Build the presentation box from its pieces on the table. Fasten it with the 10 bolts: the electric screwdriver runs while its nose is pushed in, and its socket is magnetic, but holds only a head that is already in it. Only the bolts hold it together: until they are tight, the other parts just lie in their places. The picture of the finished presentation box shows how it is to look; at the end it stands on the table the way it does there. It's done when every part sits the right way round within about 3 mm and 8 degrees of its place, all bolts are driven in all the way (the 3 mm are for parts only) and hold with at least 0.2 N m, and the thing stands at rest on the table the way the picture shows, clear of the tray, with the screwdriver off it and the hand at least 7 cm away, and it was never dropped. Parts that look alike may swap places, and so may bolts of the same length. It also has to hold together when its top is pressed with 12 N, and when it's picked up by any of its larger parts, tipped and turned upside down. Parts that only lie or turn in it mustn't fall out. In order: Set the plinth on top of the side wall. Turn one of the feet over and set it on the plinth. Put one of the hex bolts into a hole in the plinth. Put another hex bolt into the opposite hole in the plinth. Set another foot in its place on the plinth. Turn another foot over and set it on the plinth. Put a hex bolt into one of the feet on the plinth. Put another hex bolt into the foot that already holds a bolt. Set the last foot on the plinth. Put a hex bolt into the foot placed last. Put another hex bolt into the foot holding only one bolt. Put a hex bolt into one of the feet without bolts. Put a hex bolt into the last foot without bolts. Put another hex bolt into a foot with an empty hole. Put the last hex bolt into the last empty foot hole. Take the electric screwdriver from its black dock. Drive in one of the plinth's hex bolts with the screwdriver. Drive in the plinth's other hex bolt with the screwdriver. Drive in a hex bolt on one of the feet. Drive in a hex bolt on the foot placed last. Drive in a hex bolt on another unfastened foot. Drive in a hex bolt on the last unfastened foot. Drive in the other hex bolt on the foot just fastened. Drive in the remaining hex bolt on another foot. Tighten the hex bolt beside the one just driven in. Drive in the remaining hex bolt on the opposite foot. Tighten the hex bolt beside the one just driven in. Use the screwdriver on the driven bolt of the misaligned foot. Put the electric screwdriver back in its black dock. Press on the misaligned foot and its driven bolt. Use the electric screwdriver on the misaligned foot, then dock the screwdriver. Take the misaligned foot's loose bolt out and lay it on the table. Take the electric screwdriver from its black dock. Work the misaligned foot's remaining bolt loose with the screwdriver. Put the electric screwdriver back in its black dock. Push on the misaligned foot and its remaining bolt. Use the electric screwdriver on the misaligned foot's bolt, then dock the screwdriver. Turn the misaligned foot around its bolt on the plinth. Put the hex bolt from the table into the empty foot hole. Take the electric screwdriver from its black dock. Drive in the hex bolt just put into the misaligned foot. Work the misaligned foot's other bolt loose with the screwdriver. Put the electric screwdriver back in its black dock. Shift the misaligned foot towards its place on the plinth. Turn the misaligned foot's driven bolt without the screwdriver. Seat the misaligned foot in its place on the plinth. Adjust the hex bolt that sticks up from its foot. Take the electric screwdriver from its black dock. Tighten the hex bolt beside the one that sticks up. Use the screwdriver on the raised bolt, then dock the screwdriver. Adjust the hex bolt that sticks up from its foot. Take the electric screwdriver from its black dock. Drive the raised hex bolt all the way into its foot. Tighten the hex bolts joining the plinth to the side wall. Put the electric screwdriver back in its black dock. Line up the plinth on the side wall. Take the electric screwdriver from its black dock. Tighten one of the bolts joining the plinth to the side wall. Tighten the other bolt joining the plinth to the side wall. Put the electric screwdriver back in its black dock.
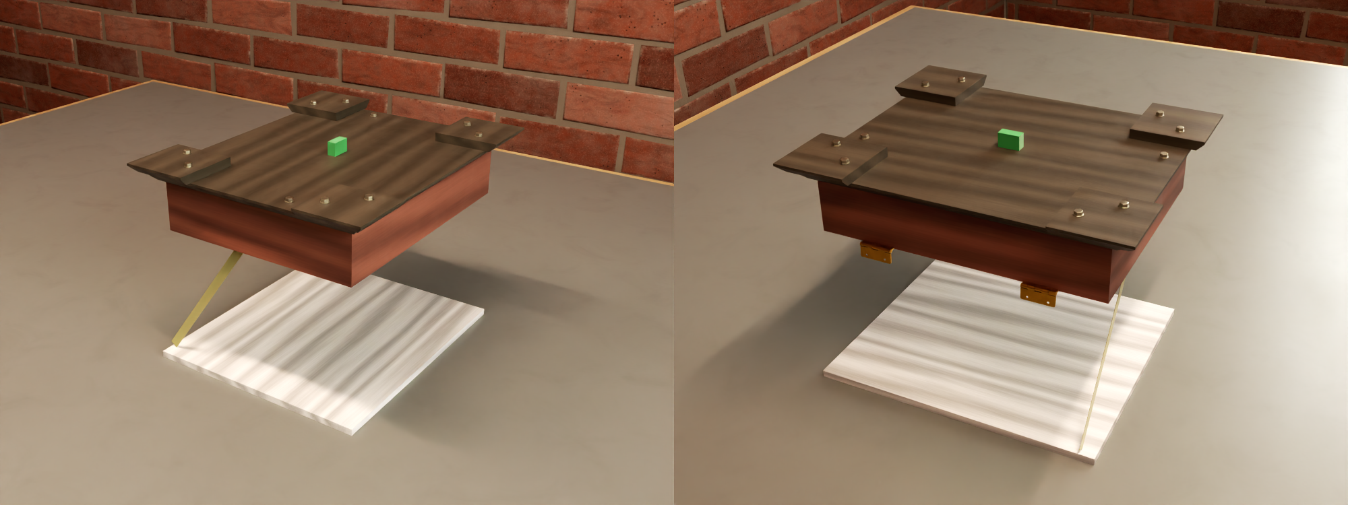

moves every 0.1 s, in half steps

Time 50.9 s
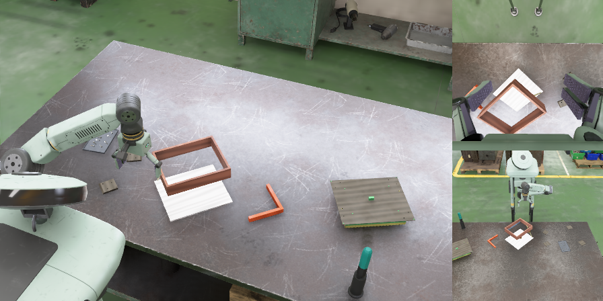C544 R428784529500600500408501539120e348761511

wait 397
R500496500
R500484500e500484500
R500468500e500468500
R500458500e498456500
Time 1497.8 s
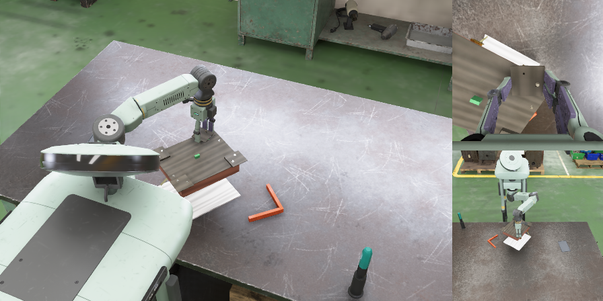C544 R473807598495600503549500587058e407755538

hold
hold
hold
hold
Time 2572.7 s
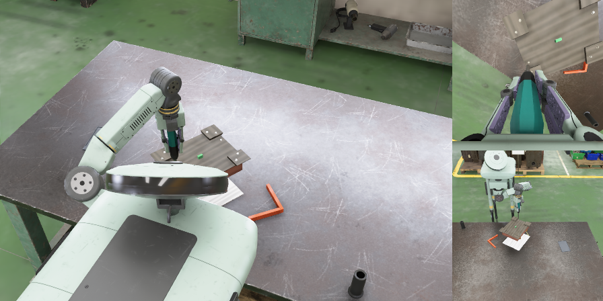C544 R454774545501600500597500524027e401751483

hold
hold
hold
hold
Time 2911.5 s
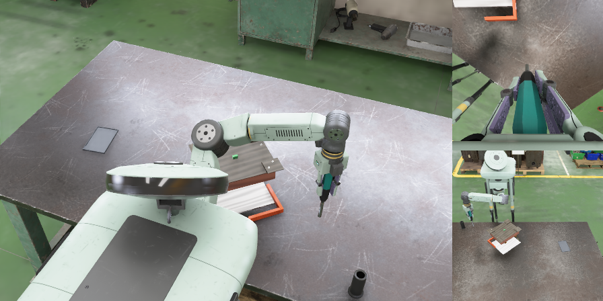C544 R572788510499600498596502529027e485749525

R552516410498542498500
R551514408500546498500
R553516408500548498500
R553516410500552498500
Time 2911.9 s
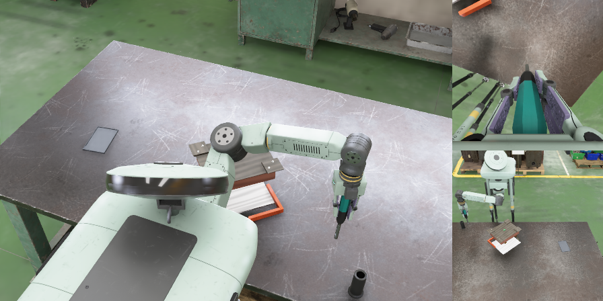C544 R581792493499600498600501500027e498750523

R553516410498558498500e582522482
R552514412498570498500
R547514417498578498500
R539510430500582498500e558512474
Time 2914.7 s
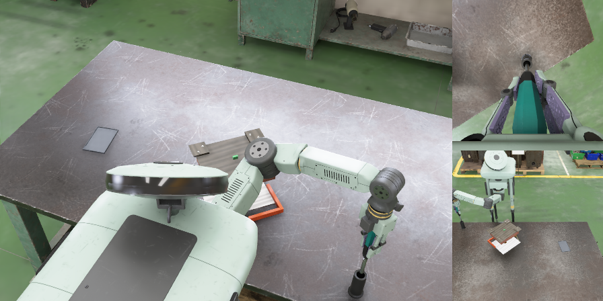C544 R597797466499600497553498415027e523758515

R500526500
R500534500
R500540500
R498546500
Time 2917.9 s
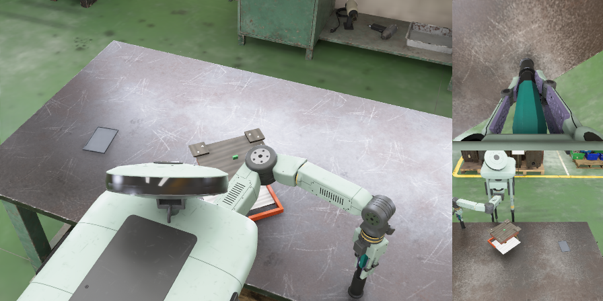C544 R597823466500600497553498415027e523770519

R500498500500500500517
R500500502
hold
hold
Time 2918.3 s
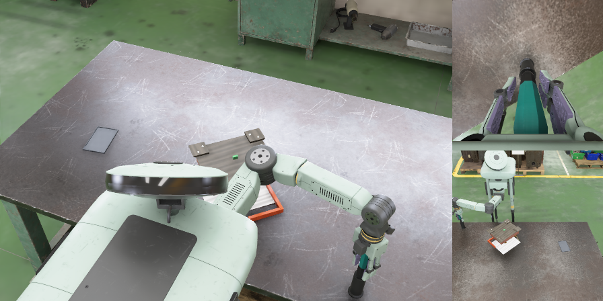C544 R597823466500600497553498415044e523770519

hold
R500496500
R500488500
R500474498
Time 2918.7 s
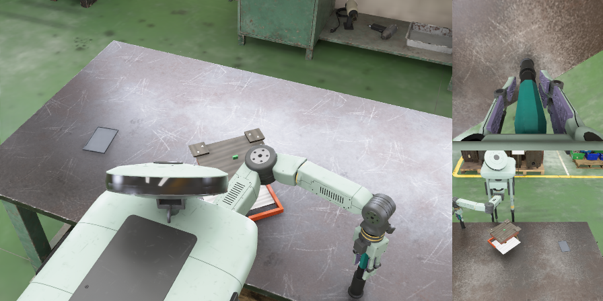C544 R597822466500600497553498415044e523769519

R500460498
R500446500
R500434500
R500428502
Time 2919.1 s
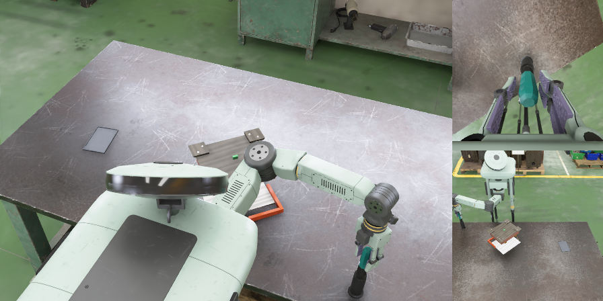C544 R597810466500600497553498415044e522764518

R500430500
R500432500
R500442500
R500456500
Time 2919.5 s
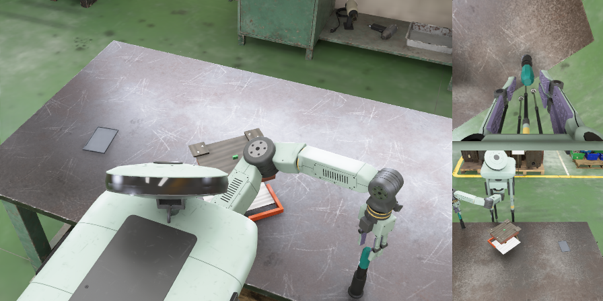C544 R597797466500600497553498415044e522758515

R500470500
R500484500
hold
hold
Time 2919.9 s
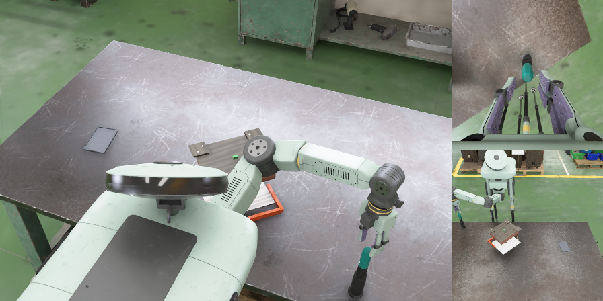C544 R597794466500600497553498415044e522756514

hold
hold
hold
hold
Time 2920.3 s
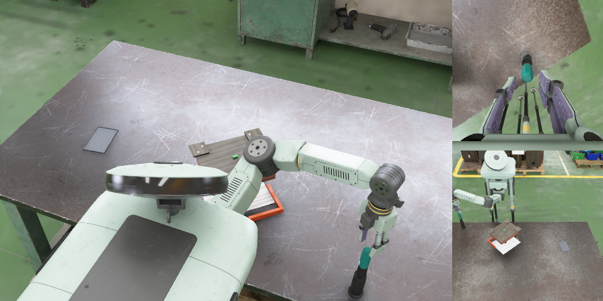C544 R597794466500600497553498415044e522756514

hold
hold
hold
hold
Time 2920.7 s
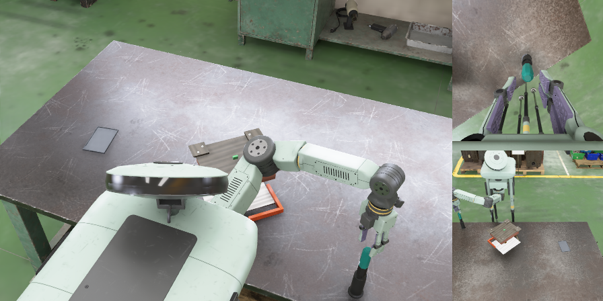C544 R597794466500600497553498415044e522756514

hold
hold
hold
hold
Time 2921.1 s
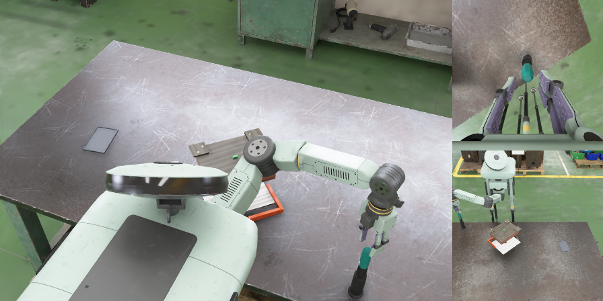C544 R597794466500600497553498415044e522756514

hold
hold
hold
hold
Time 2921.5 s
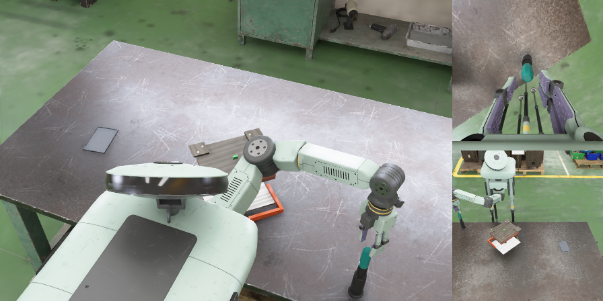C544 R597794466500600497553498415044e522756514

hold
hold
hold
hold
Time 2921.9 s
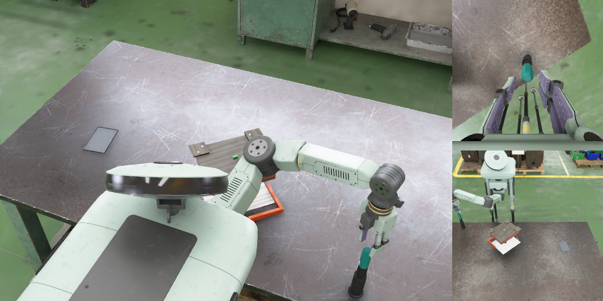C544 R597794466500600497553498415044e522756514

hold
hold
hold
hold
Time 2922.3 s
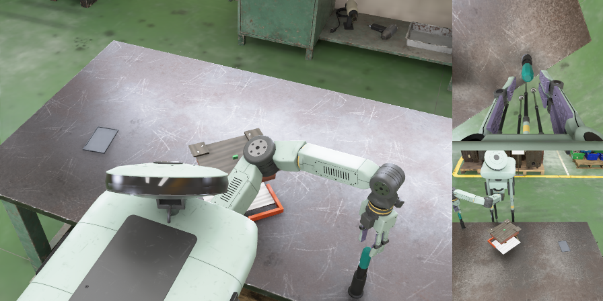C544 R597794466500600497553498415044e522756514

hold
hold
hold
hold
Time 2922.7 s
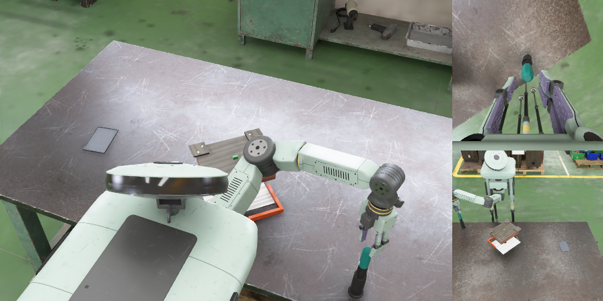C544 R597794466500600497553498415044e522756514

hold
hold
hold
hold
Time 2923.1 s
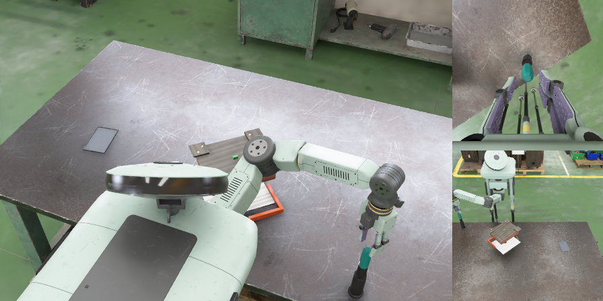C544 R597794466500600497553498415044e522756514

hold
hold
hold
hold
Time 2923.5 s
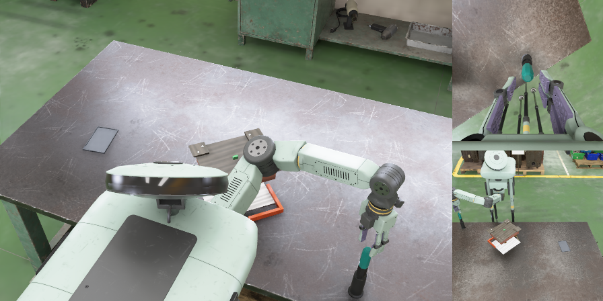C544 R597794466500600497553498415044e522756514

hold
hold
hold
hold
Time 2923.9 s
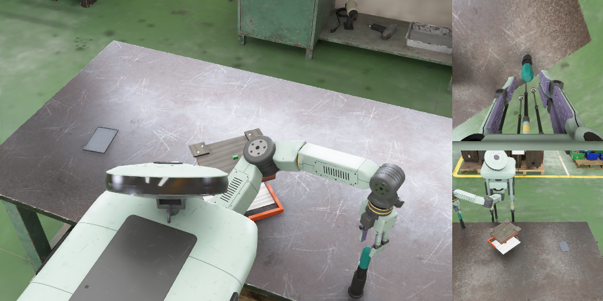C544 R597794466500600497553498415044e522756514

hold
hold
hold
hold
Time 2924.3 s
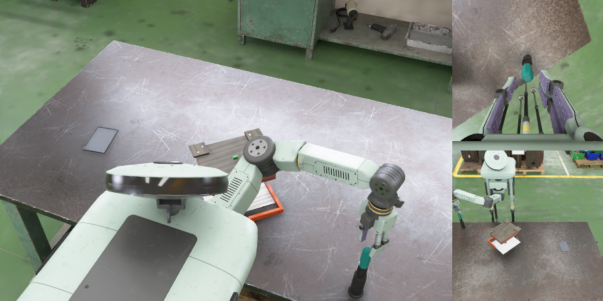C544 R597794466500600497553498415044e522756514

hold
hold
R496498503
R491496508500496500500
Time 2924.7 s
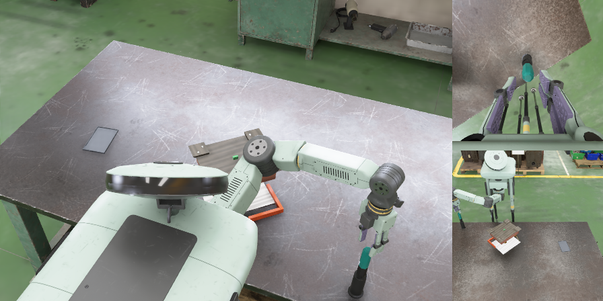C544 R596794467500600497553498415044e522756514

R479494518500488500460
R465496532500478502460
R447498548500470502460e441498533
R431500561500462502463
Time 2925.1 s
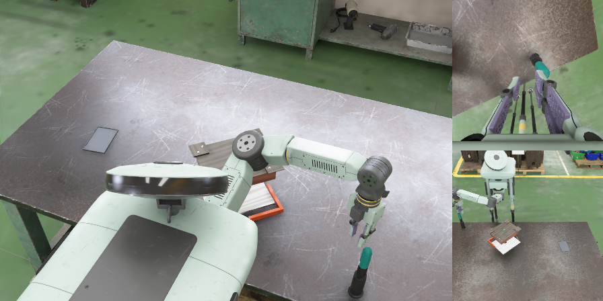C544 R588793474500600497567498426023e514755519

R422502568500458502500
R421502570500456502500
R421504570500454502500e402500529
R421504572502454502500
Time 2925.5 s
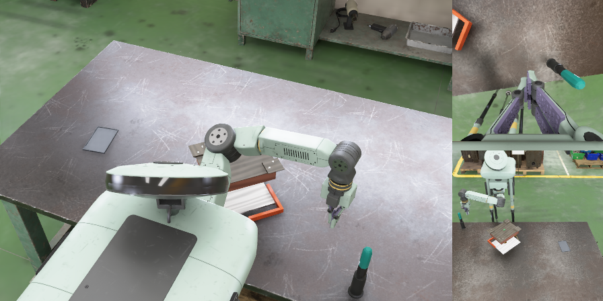C544 R572794489500600497587499450000e494754526

R421504572500454502500
R419504573500454502500
R421506570500454502500e403506504
R423506570501456504500
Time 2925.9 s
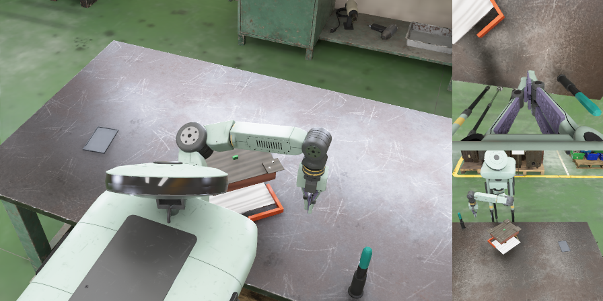C544 R556795504500600498598499481000e473755529

R421506570501456504500
R419506573500454502500
R419506571500454502500
R419506571500456502500e416510482
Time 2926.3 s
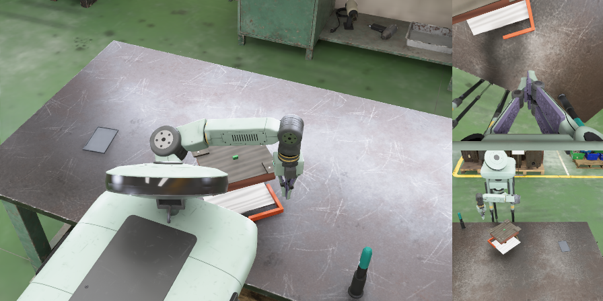C544 R539796518500600498599500513000e454756527

R420504568502456502500
R421504570502454502500
R422504568500454502500
R422504568500456502500
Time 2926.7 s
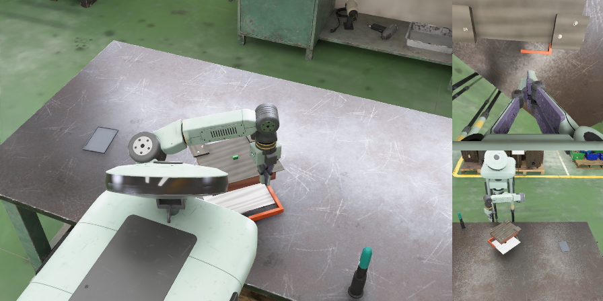C544 R523797533500600498590501544000e438757522

R421504570502456502500e442508471
R421504570502456502500
R419506571500454502500
R421506570500456502500
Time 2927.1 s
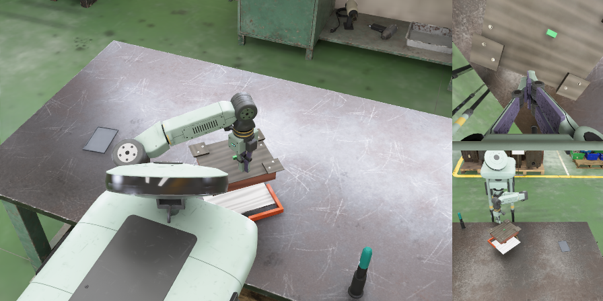C544 R507798548500600498571501570000e427758516

R425504570502456500500
R426506567502458500500
R433506560502462502500e477508486
R449508545502472502500
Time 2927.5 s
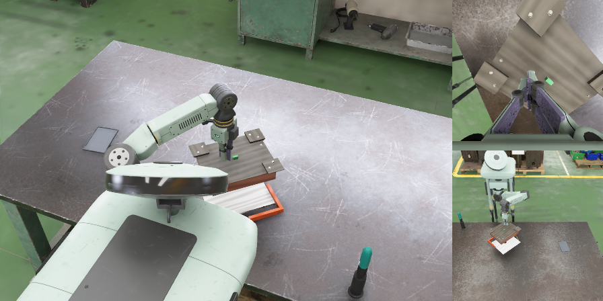C544 R492799561500600499549501587000e421759512

R467508530502480502500
R481506518500488500500
R493504507
hold
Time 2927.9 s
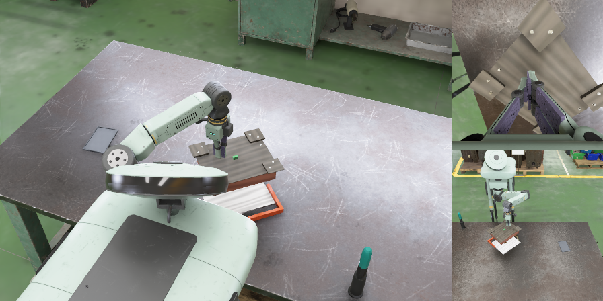C544 R489800564500600499542501591000e419760511

hold
hold
hold
hold
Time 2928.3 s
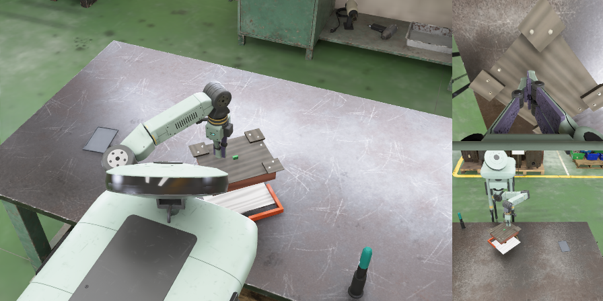C544 R489800564500600499542501591000e419760511

hold
hold
hold
hold
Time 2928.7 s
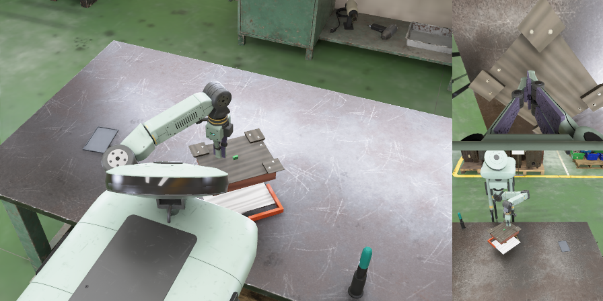C544 R489800564500600499542501591000e419760511

hold
hold
hold
hold
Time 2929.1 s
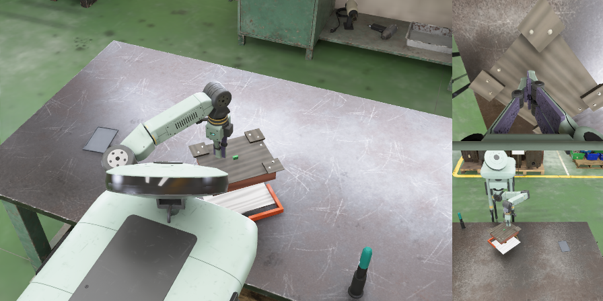C544 R489800564500600499542501591000e419760511

hold
hold
hold
hold
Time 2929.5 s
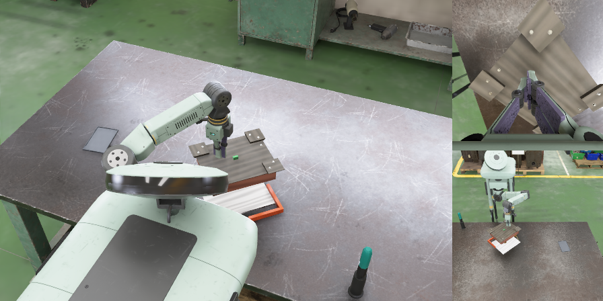C544 R489800564500600499542501591000e419760511

hold
hold
hold
hold
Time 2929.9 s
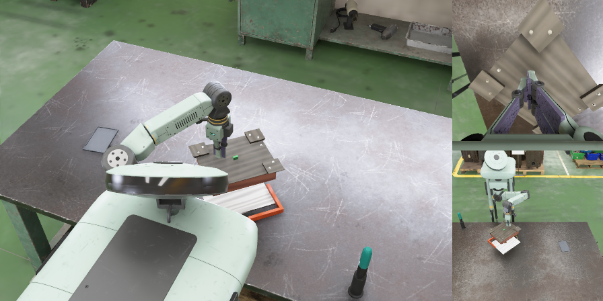C544 R489800564500600499542501591000e419760511

hold
hold
hold
hold
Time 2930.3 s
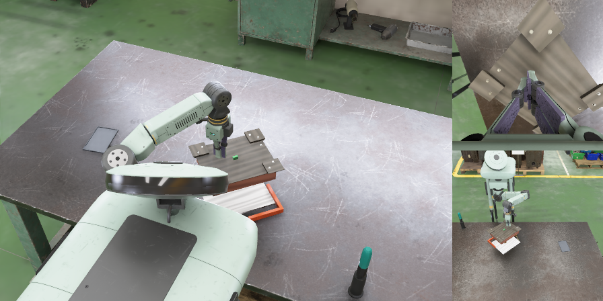C544 R489800564500600499542501591000e419760511

hold
hold
hold
hold
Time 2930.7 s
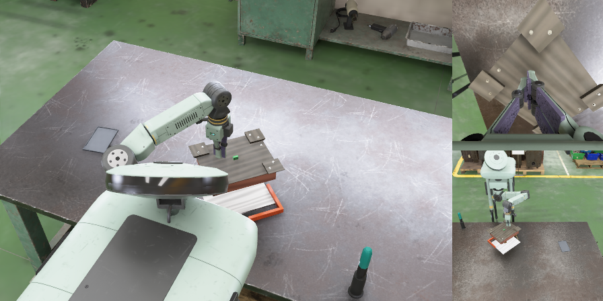C544 R489800564500600499542501591000e419760511

hold
hold
hold
hold
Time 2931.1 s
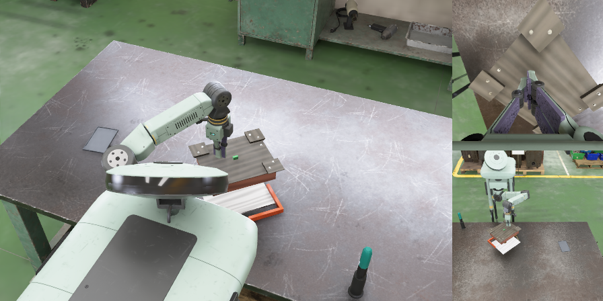C544 R489800564500600499542501591000e419760511

hold
hold
hold
hold
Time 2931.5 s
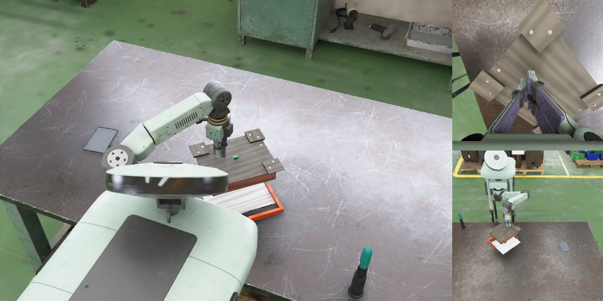C544 R489800564500600499542501591000e419760511

hold
hold
hold
hold
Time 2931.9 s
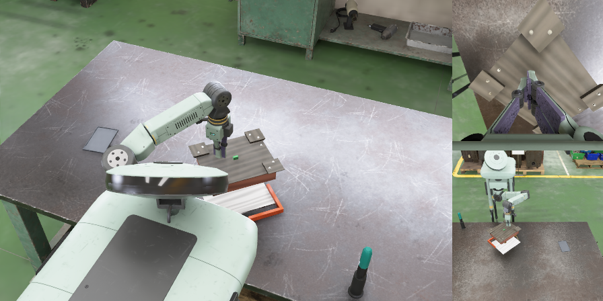C544 R489800564500600499542501591000e419760511

hold
hold
hold
hold
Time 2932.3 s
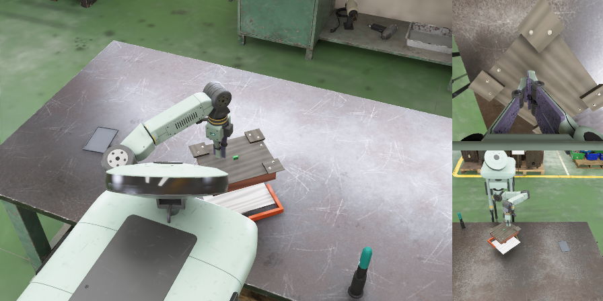C544 R489800564500600499542501591000e419760511

hold
hold
hold
hold
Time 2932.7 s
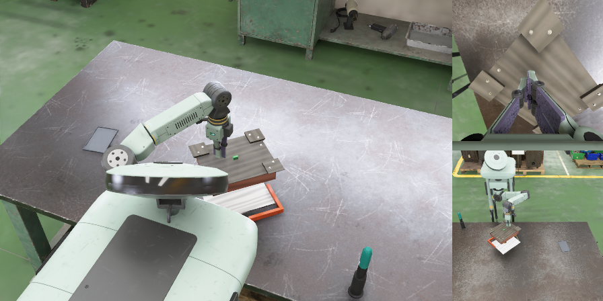C544 R489800564500600499542501591000e419760511

hold
hold
hold
hold
